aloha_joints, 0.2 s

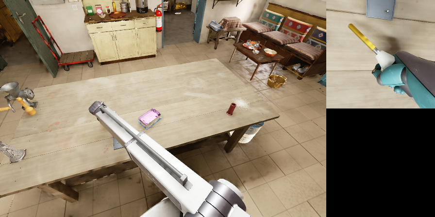R joints -29 79 279 -22 -58 -105, 823 308 86, 79 -44 -43, -26 39 -88, 0, tips 37 65 102, 19 31 76, 5 29 74, -9 25 72, -21 28 72. Torso joints 685. Base. Camera 31 151 904, 65 -19 -73, -27 -96 0
[-0.506, 1.371, 0.279, -0.391, -1.020, -1.839, 0.00, 0.037, 0.065, 0.102, 0.019, 0.031, 0.076, 0.005, 0.029, 0.074, -0.009, 0.025, 0.072, -0.021, 0.028, 0.072, 0.685, 0.000, 0.000, 0.000]

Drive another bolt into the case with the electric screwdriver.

[-0.531, 1.369, 0.272, -0.280, -1.018, -2.010, 0.00, 0.034, 0.075, 0.096, 0.020, 0.030, 0.052, 0.005, 0.031, 0.063, -0.009, 0.027, 0.053, -0.018, 0.028, 0.046, 0.685, 0.000, 0.000, 0.000]
